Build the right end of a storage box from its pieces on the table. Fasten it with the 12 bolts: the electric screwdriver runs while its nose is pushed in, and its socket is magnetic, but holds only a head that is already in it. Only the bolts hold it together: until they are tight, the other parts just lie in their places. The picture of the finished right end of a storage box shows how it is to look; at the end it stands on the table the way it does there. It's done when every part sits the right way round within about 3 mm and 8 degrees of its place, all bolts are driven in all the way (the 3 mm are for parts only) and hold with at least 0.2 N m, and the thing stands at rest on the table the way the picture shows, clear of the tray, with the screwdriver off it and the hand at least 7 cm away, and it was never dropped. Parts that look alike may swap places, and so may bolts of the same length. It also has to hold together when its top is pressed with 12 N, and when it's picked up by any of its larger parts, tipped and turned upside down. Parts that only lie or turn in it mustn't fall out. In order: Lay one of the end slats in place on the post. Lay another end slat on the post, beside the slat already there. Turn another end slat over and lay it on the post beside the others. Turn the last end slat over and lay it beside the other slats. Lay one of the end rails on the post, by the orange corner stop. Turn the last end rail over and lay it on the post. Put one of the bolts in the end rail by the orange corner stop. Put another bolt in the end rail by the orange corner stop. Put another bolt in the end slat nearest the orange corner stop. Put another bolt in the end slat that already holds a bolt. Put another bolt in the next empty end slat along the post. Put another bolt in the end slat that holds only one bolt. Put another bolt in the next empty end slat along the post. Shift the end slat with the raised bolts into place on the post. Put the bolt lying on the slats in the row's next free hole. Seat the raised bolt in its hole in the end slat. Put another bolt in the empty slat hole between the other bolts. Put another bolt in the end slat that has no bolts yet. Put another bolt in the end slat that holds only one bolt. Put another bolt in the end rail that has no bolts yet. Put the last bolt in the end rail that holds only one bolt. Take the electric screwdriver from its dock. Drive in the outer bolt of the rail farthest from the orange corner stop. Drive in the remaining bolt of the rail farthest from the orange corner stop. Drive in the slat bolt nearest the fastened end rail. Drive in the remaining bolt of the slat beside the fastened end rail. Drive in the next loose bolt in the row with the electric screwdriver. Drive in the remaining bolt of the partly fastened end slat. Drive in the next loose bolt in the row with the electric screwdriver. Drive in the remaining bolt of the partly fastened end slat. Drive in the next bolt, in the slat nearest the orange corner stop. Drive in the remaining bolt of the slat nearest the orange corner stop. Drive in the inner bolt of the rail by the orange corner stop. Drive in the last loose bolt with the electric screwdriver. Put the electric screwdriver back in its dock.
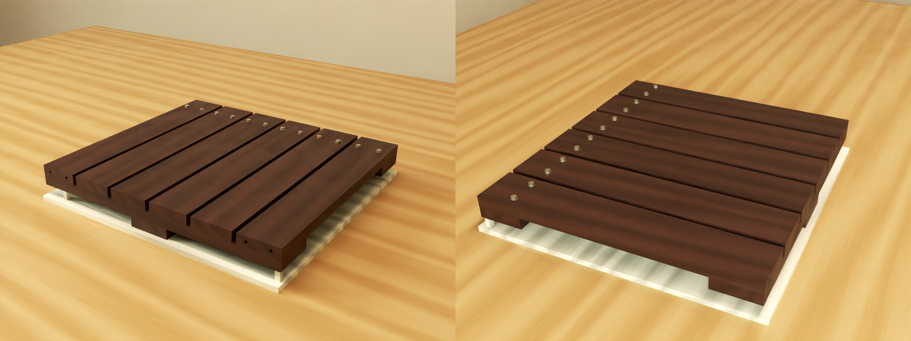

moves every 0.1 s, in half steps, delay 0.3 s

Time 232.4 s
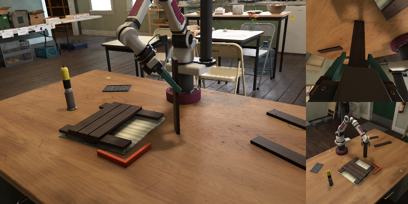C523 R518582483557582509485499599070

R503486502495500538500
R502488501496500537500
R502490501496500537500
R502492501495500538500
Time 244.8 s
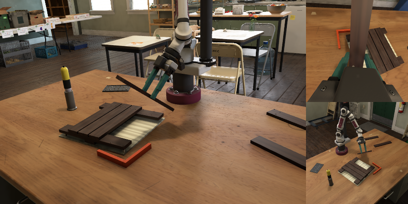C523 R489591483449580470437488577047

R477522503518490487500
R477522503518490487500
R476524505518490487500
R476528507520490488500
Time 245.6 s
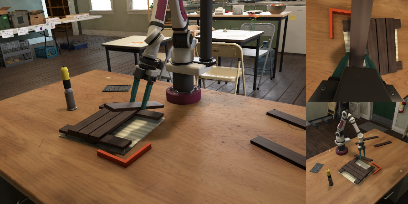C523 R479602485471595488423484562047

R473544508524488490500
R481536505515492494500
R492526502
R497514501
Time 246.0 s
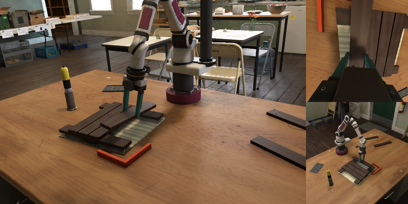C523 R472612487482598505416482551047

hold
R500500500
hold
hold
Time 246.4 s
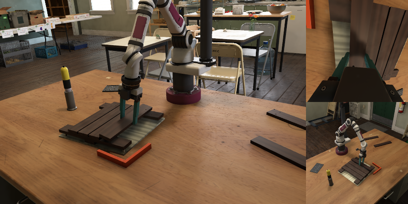C523 R470617487483598509414481548047

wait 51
R502502501
R503504499
R502506501
R502506501
R502506501
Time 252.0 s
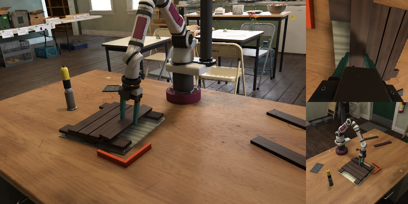C523 R470617487483598509414481548047

R502504501
hold
hold
hold
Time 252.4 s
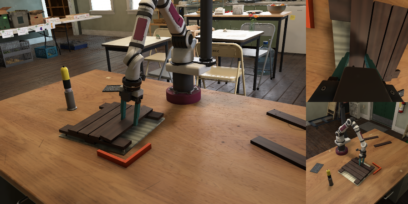C523 R471618487483598509414481548047

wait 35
R500500500
hold
hold
hold
hold
hold
hold
hold
hold
hold
hold
hold
hold
hold
hold
hold
hold
hold
hold
hold
hold
hold
hold
hold
R500500500500500500515
R500500500500500500511
hold
hold
hold
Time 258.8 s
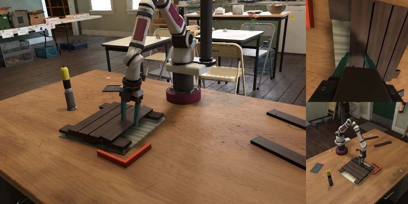C523 R471618487484598509414481548051

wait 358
R501492498
R503478499500502500504
R514464496501512498500
R527456492502524497500
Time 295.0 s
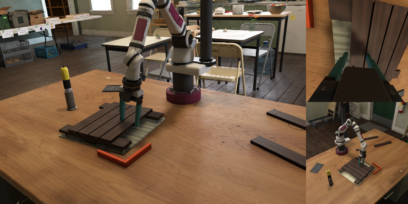C523 R471618487483598509414481548058

R548464483500532496500
R567480474500536496500
R580490467500538496500
R587494464498540495500
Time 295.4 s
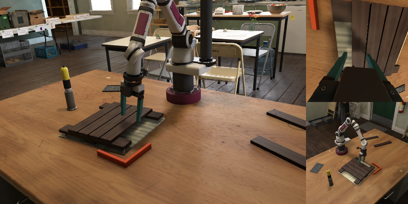C523 R475611486486598511420482557062

R589494463498540495500
R588494465499538493500
R587494466497538494500
R589496467497540494500
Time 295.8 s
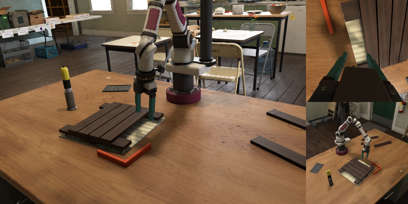C523 R491608479491599514438484577062

R590496466497540494500
R589498463497538494500
R589498463497538494500
R592498462497540494500
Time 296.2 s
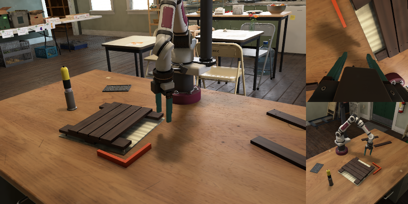C523 R509607473498599515461486591062

R595498461496540495500
R596500460494540494500
R594500459494538494500
R591500459494538494500
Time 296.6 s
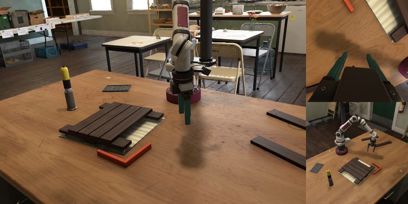C523 R527606465504599512487488598062

R593502460495540497500
R592506462495540497500
R589508463493538496500
R588508462493538496500
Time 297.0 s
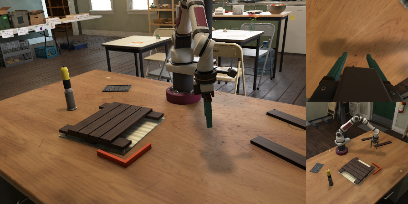C523 R546606457509599508513491599062

R586510461493540496500
R588510457495540497500
R589510456494540499500
R588510457494540499500
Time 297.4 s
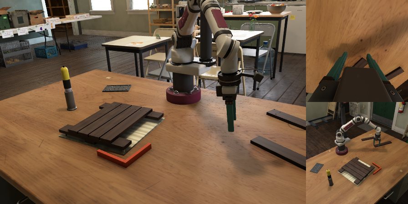C523 R564608450511599502540494592062

R587512459492540498500
R587512459492538498500
R581516463494536499500
R570522468494536499500
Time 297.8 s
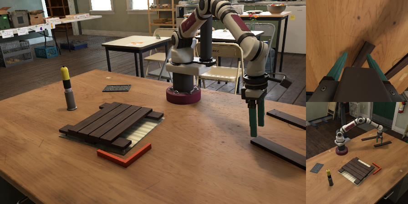C523 R582610442510599496564496577062

R547530478494528499500
R520532488
R504524493497504498500
R501512498498502499500
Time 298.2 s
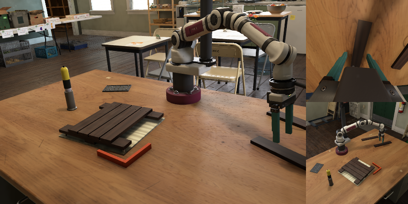C523 R597613435508599490581499559062

hold
hold
hold
hold
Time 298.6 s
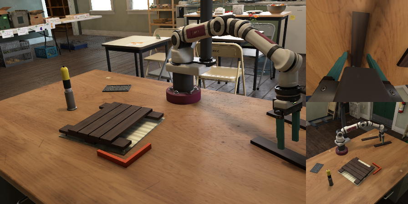C523 R598617434508599489583499555062

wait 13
R500508500
R500520500
R500532500
R500540500
R499536502
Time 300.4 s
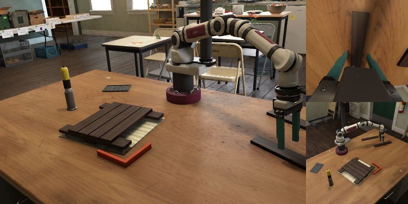C523 R598618434508599488583499555062

R500526500
R500514500
hold
R500500500
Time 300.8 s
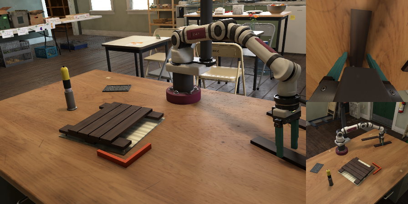C523 R598625434508599489583499555062

R500500500500500500460
R500500500500500500460
R500500500500500500460
hold
R500500500500500500460
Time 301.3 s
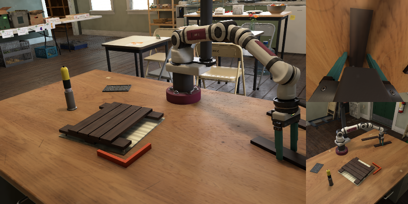C523 R598627434508599488583499555062

R500500500500500500490
R500500500500500500490
R500500500500500500490
hold
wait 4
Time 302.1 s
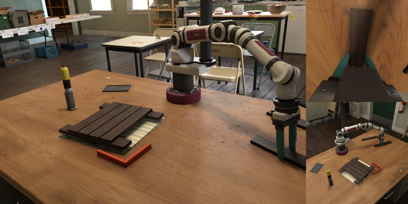C523 R598627435508599489583499555047

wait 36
R500498500
R500496500
R498492499
R499486497
R501476498500496500500
R502460501500488500500
R497446505501480498500
R481442510502472497500
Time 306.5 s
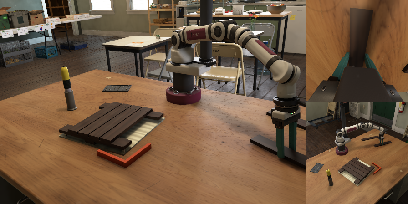C523 R598625434508599489583499555047

R461448517504464497500
R440460521504460497500
R425472527505460498500
R417482529505462498500
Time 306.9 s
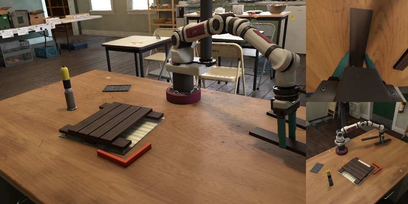C523 R596614435512599490573498568047

R413486532505462498500
R410488534504460500500
R407490535506460501500
R407492535506460501500
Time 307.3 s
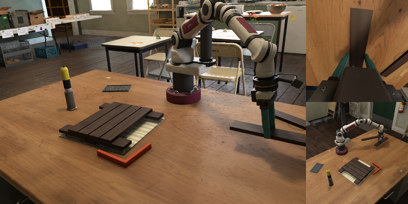C523 R581609441516599496551495586047

R408494533506460501500
R409494532504460500500
R409494532506460501500
R407494531506460501500
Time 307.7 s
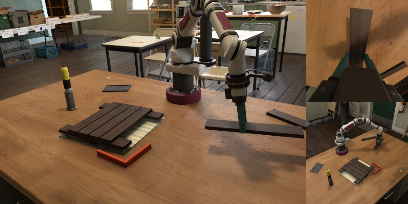C523 R562607447516599503525493597047

R406496532506460501500
R406498532506460501500
R405500531505460503500
R405502531505460503500
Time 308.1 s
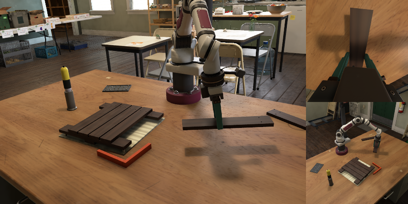C523 R544605454515598510496490599047

R406504530505462503500
R407508531505460503500
R409510532504460505500
R406510532504460505500
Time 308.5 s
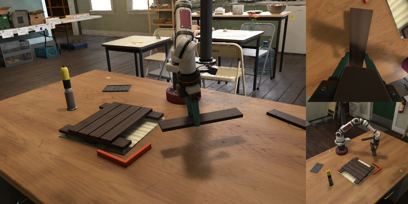C523 R525605460510598517469487594047

R404508533504460505500
R403506530504460505500
R404506529504460505500
R406510528504460505500
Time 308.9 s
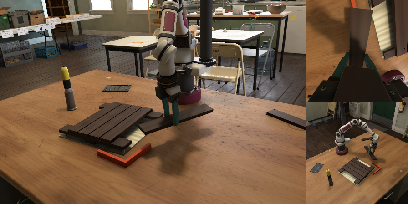C523 R506607466503598521444484581047

R411514528503462504500
R430522523503466504500
R455528516503472504500
R477530508503482504500
